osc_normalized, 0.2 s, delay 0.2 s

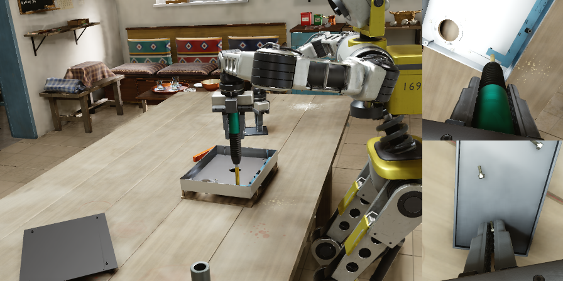R 389 -468 16, 0 0 -100, 48 -88 0, 6. L 408 134 206, 0 0 -100, -100 0 0, 31. Base. Camera 238 1359 647, 18 -92 -34, -98 -16 -7

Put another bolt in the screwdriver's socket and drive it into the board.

[0.001, 0.001, 0.019, 0.000, -0.001, 0.166, 1.00, 0.001, 0.000, -0.002, 0.000, 0.000, 0.000, 1.00, 0.000, 0.000, 0.000]
